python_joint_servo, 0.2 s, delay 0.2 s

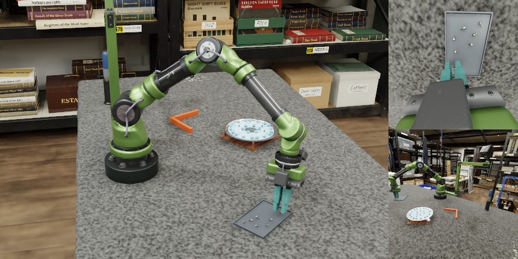R joints 18 48 -29 84 -2 62 66, 373 -328 791, -11 -13 -98, -76 65 0, 12. Camera -90 -1337 1534, 19 88 -43, 98 -21 1
arm.servo_j([0.312, 0.845, -0.511, 1.463, -0.039, 1.080, 1.156])
arm.gripper.move(0.012)

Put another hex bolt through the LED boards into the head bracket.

arm.servo_j([0.321, 0.858, -0.495, 1.472, -0.030, 1.041, 1.130])
